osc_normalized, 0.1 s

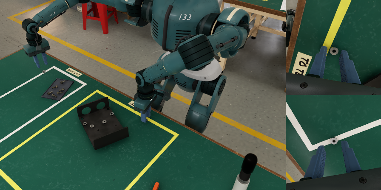R 354 -615 57, -1 0 -100, 98 -17 -1, 30. L 310 23 26, 0 0 -100, 99 16 0, 24. Base. Camera 964 535 867, -59 -47 -65, -62 79 -1

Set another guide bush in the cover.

[0.000, 0.000, 0.000, 0.000, 0.000, 0.000, 0.45, 0.000, 0.001, -0.021, 0.006, 0.006, 0.000, 0.56, 0.000, 0.000, 0.000]
